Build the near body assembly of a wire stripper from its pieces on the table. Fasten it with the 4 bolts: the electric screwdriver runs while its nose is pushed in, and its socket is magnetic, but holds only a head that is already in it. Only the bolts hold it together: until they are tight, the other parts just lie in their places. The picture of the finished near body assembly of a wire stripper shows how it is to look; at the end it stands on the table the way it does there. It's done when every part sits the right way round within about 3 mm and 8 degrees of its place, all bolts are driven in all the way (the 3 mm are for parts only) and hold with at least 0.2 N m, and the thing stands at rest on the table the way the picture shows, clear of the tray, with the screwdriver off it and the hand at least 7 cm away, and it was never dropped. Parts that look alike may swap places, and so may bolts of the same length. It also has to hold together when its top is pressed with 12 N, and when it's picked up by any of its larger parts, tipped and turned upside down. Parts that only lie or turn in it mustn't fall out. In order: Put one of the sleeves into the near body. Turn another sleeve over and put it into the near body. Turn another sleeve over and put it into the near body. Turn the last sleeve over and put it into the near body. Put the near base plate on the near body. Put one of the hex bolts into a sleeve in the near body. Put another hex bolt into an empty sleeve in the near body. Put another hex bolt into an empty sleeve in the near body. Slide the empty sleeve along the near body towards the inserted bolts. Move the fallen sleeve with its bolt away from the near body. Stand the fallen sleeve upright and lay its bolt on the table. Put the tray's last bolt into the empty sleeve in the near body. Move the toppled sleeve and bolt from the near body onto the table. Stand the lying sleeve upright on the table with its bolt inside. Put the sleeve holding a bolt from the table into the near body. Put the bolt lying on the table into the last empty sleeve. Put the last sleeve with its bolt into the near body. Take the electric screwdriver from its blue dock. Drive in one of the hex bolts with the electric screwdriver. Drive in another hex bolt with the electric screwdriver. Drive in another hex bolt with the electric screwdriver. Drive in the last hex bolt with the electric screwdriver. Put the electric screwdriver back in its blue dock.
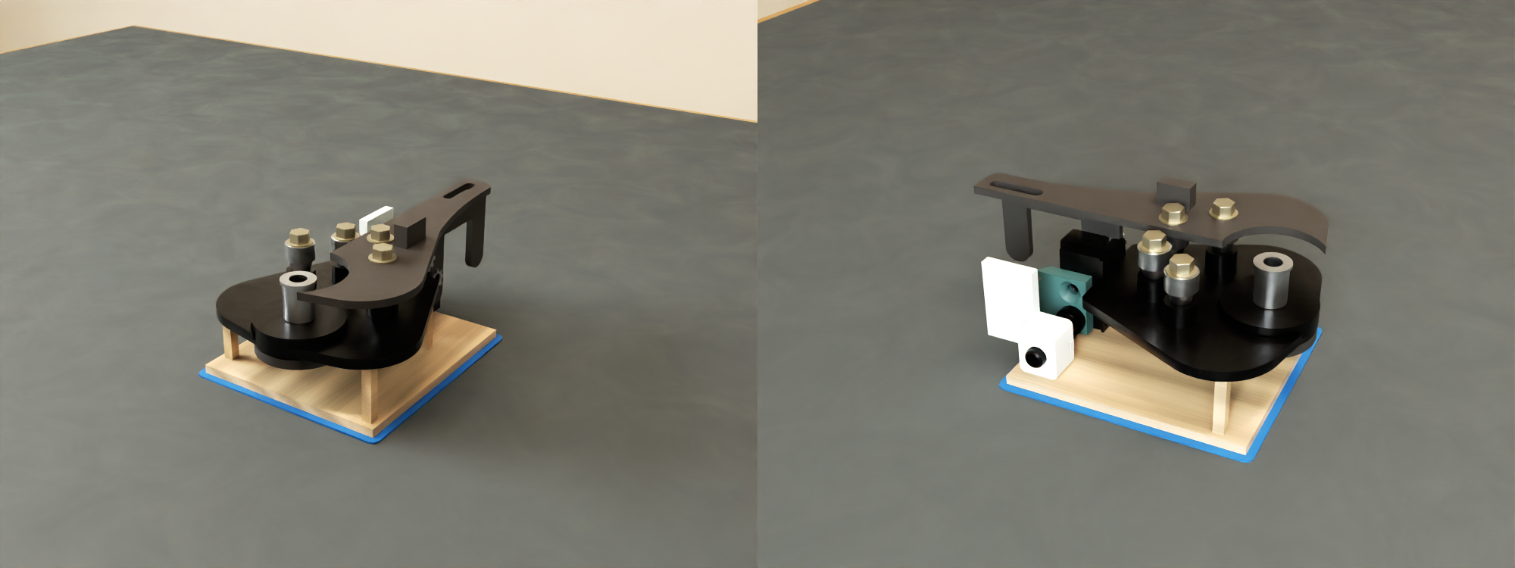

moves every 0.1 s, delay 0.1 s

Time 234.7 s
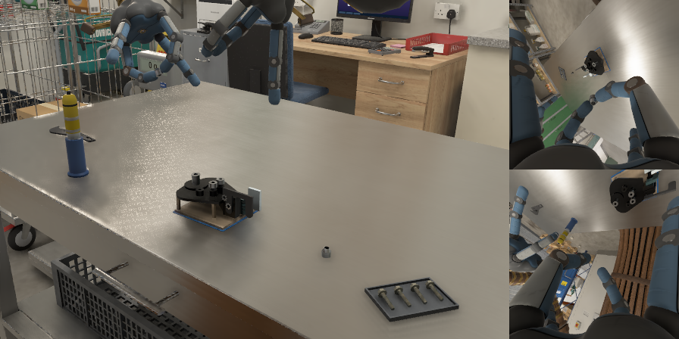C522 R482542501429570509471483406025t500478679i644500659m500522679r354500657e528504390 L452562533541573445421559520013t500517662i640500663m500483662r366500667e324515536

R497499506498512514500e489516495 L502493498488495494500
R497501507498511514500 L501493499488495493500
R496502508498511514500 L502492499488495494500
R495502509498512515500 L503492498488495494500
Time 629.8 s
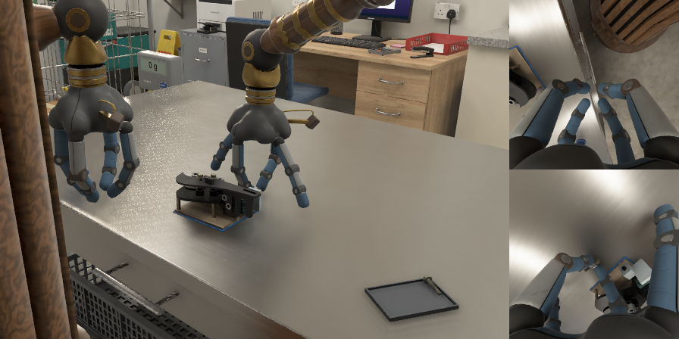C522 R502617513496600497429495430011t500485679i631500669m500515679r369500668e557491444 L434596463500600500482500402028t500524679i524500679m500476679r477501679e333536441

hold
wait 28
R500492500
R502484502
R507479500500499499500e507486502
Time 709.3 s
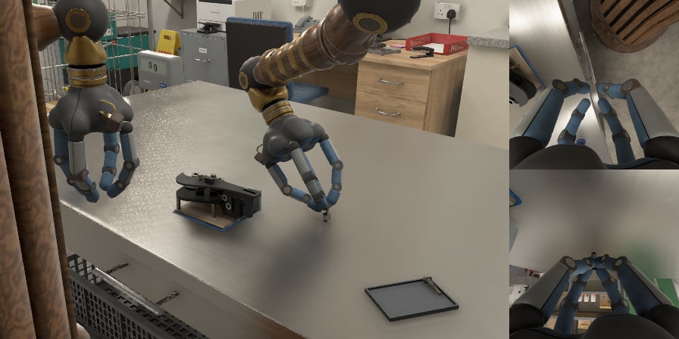C522 R533614488544575450588453507007t500491679i511502679m501518678r483499678e541513438 L434596463500600500482500402028t500524679i524500679m500476679r477501679e333536441

hold
hold
hold
hold
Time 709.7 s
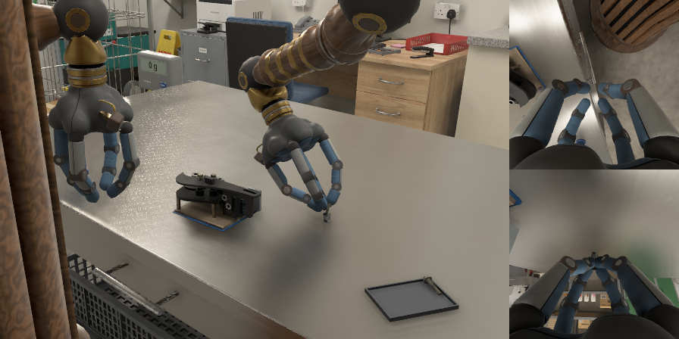C522 R533614488544575451588453507007t500491679i511502679m501518678r483499678e542513437 L434596463500600500482500402028t500524679i524500679m500476679r477501679e333536440

hold
hold
hold
hold
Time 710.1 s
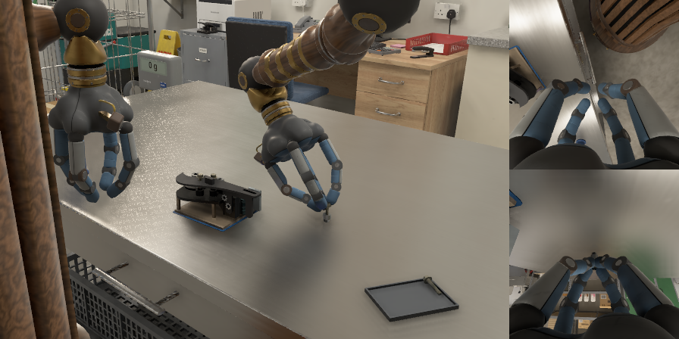C522 R533614488544575451588453507007t500491679i511502679m501518678r483499678e542513437 L434596463500600500482500402028t500524679i524500679m500476679r477501679e333536440

hold
hold
hold
hold
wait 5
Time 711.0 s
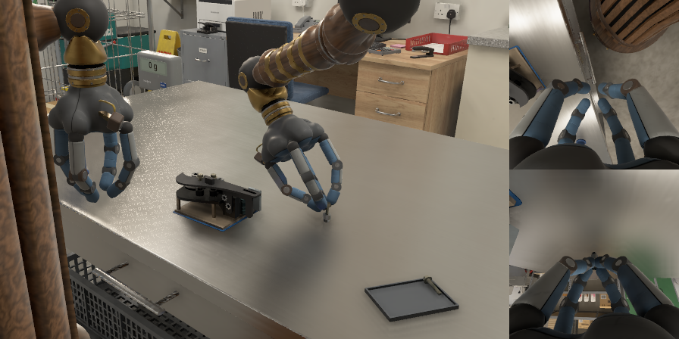C522 R533614488544575451588453507007t500491679i511502679m501518678r483499678e542513437 L434596463500600500482500402028t500524679i524500679m500476679r477501679e333536440

hold
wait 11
R499498499
R499496499
R499494499e502496504
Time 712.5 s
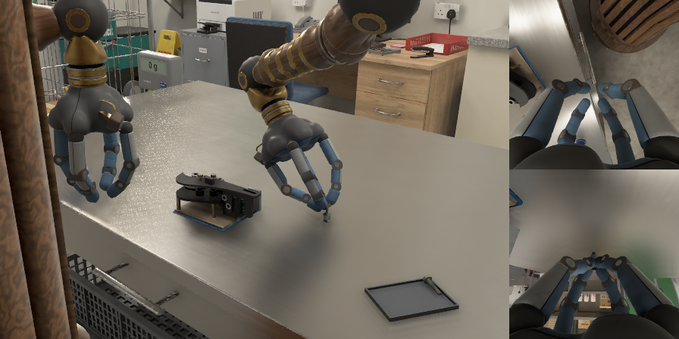C522 R533613488544575451588453507007t500491679i511502679m501518678r483499678e542513437 L434596463500600500482500402028t500524679i524500679m500476679r477501679e333536440

R500493499
R501491498
R501489498
R500487498
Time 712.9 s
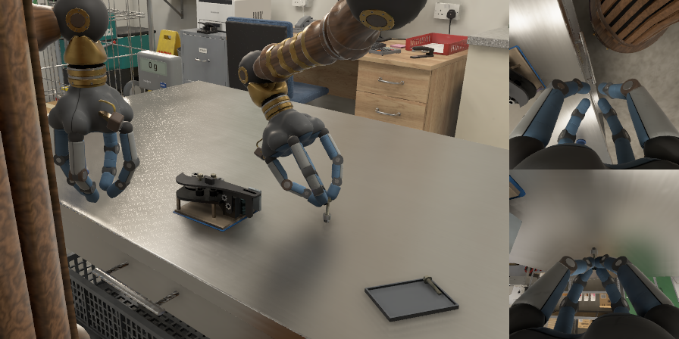C522 R534610487544575451588453507007t500491679i511502679m501518678r483499678e545512437 L434596463500600500482500402028t500524679i524500679m500476679r477501679e333536441

R500486498e506491504
R499489498
hold
hold
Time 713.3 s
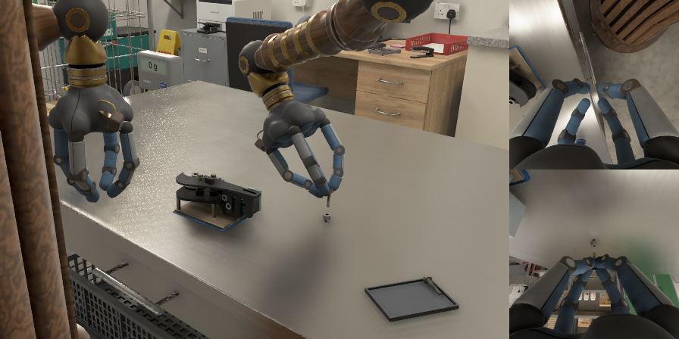C522 R534606487544575451588453507007t500491679i511502679m501518678r483499678e547509437 L434596463500600500482500402028t500524679i524500679m500476679r477501679e333536441

hold
hold
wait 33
R499495499e501495505
R498487499e505487508
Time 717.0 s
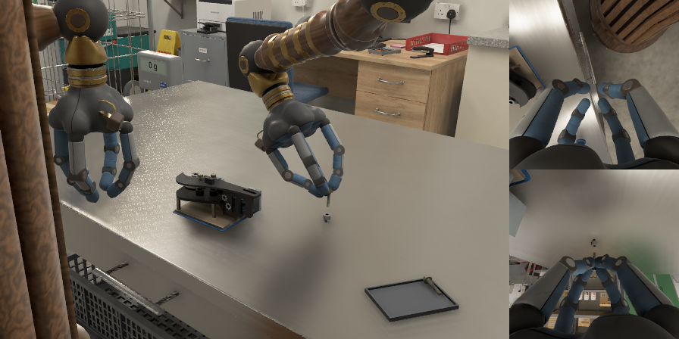C522 R534606487544575451588453507007t500491679i511502679m501518678r483499678e547509437 L434596463500600500482500402028t500524679i524500679m500476679r477501679e333536441

R497482500500498500500e508481511
R496485500500494500500e508479513
R496489500500490500500e506478515
R495491501499486500500e505476516
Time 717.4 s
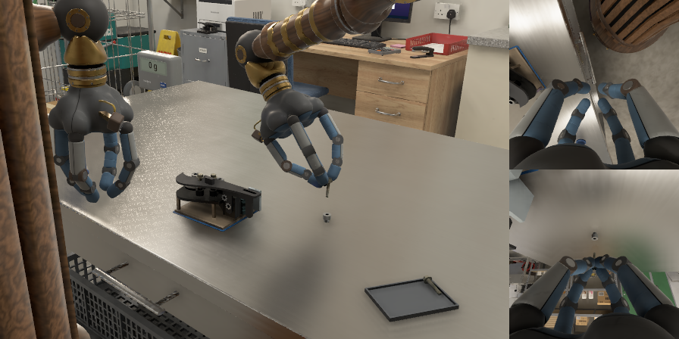C522 R533600487547575454587453512007t500491679i511502679m501518678r483499678e552500442 L434596463500600500482500402028t500524679i524500679m500476679r477501679e333536440

R495491500499483500500e504477515
R495492499500482500500
R494492499500482500500
R494493498499483500500
